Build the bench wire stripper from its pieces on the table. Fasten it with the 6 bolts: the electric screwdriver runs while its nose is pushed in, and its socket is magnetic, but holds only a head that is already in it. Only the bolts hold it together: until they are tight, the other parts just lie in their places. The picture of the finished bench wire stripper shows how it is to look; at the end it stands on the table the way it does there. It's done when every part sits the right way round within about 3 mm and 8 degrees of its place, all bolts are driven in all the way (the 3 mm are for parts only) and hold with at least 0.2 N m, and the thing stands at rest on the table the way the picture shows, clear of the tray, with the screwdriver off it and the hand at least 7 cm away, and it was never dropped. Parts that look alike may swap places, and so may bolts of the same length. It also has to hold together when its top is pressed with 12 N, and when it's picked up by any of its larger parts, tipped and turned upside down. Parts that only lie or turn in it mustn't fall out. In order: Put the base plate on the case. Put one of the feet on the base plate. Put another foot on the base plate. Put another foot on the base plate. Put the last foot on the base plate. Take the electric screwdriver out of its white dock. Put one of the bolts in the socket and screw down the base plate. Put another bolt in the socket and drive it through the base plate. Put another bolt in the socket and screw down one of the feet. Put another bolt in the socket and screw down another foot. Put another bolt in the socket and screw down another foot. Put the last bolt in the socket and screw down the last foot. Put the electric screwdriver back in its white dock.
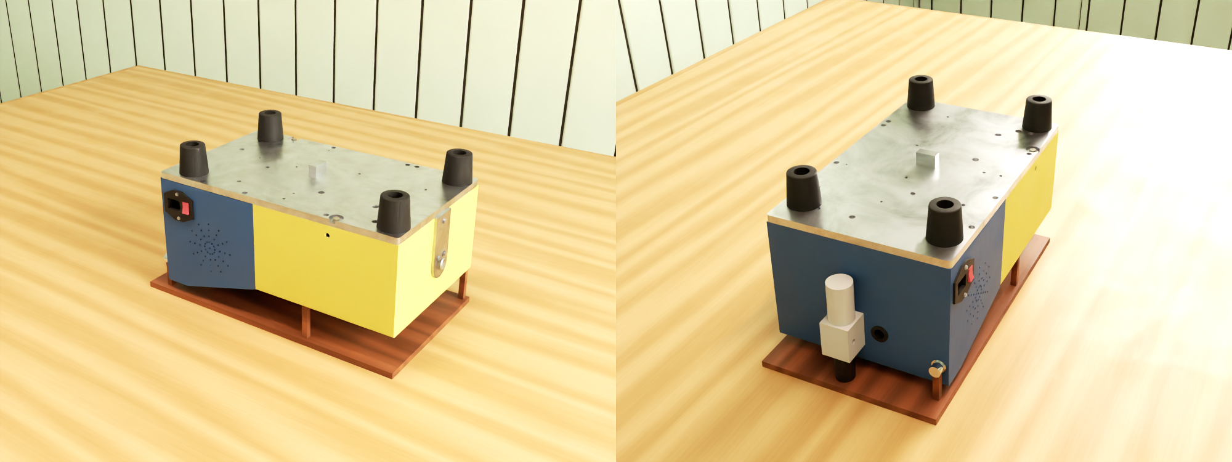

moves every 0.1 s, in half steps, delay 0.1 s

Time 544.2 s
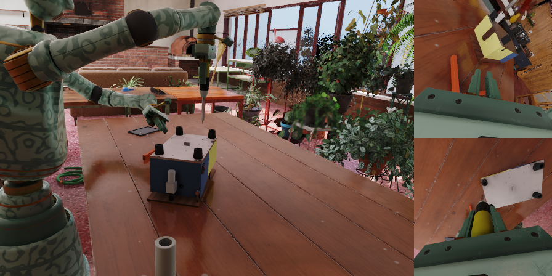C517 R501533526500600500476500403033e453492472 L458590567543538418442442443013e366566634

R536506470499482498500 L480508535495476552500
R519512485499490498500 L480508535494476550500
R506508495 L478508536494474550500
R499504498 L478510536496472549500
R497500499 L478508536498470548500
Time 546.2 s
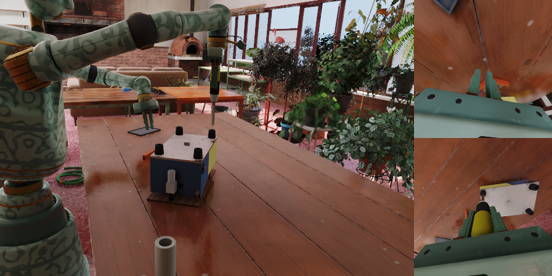C517 R508536520500600500488500401033e454494473 L437599605522588458597478503013e357543650

L478506536508452528500e497482506
L479506538508450528500
L477508539508450525500
L479506538508450525500
L478506536509448522500
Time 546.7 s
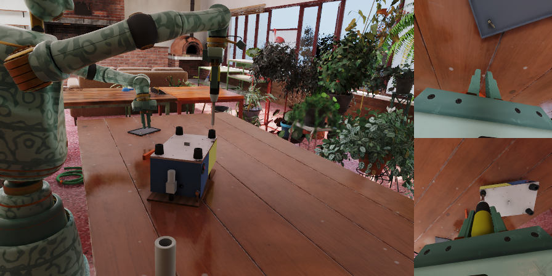C517 R508536520500600500488500401033e454494473 L432601615514595473589499545013e355539651

L477506539511448521500
L477506539512448519500
L479504538514448518500
L478504536514448518500
L478506536515448515500
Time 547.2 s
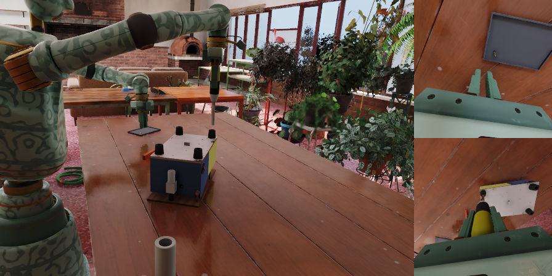C517 R508536520500600500488500401033e454494473 L426603625506599487558507581013e354538652

L480512535513452511500
R497496499 L483516529512458510500
L488522520510470506500
L491524514506482503500
L495522507503490501500
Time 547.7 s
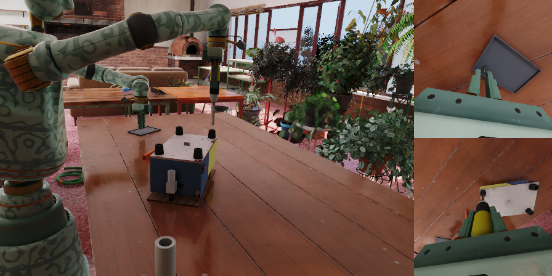C517 R508536520500600500488500401033e454494473 L422608633500600499524501597013e353539652

L496518502
L499510498
hold
hold
hold
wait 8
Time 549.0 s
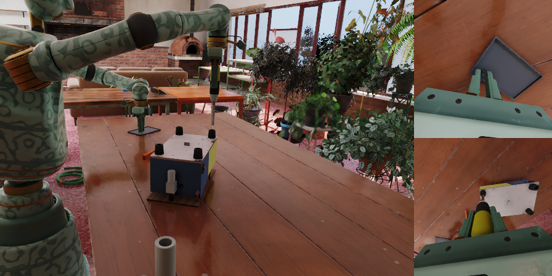C517 R508536520500600500488500401033e454494473 L422611633500600499521501598013e353540651

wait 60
L497500499500502500500
hold
L498504501501502502500
L500506500503504501500
L500508500
L499508498
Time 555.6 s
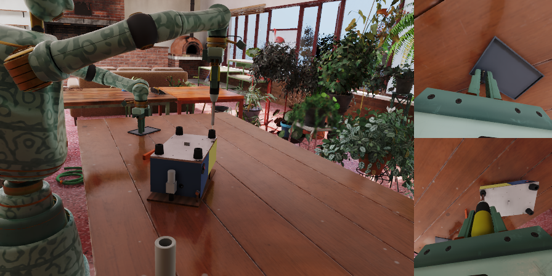C517 R508536520500600500488500401033e454494473 L422612633499600500524500597013e354541651

L497508499
L497508499
L498506501
L500504500
L500498500
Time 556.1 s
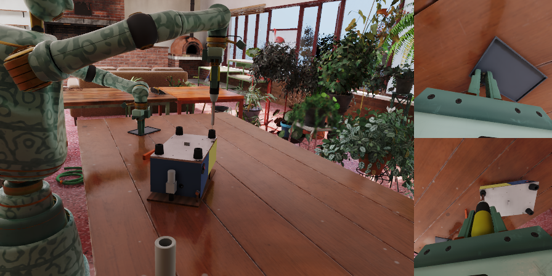C517 R507536520500600500488500401033e454494473 L422614633499600500524500597013e354542651

hold
hold
L497498499
hold
hold
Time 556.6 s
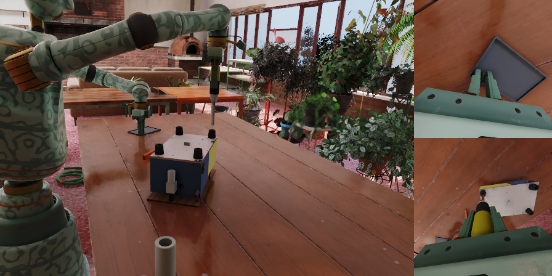C517 R508536520500600500488500401033e454494473 L422614633499600500524500597013e354542651

hold
hold
hold
hold
hold
hold
hold
L500498500500500500487
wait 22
L497494499
L497490499500504500500
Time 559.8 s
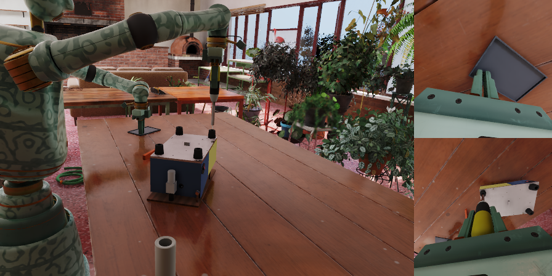C517 R508536520500600500488500401033e454494473 L422614633499600500524500597006e354542651

L498490501500516500500
L496492502500530500500
L495496503500542500500
L493498504500548500500
L495502503500542500500
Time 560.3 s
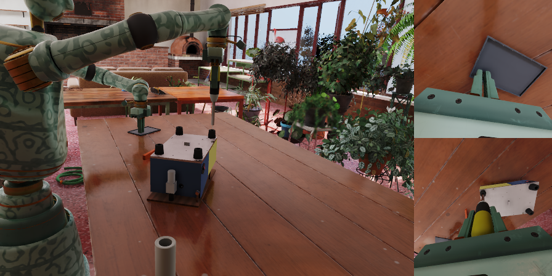C517 R508536520500600500488500401033e454494473 L421612634499600500542500591006e353540651

L495504503500532500500
L496506502
L498506501500506500500
hold
hold
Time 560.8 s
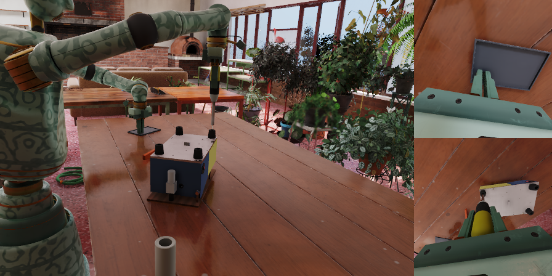C517 R508536520500600500488500401033e454494473 L421613634499600500563500578006e353540652

hold
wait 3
L499498498500500500515
L499498498500500500506
hold
hold
